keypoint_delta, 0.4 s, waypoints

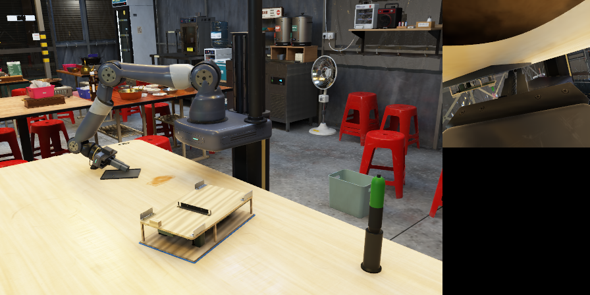R -408 552 1571, 89 42 -20, 22 0 98, 6. Base. Camera 1332, -1 29 96, 100 3 0

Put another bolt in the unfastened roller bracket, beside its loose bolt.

R512476475498506505494510495 B500499500
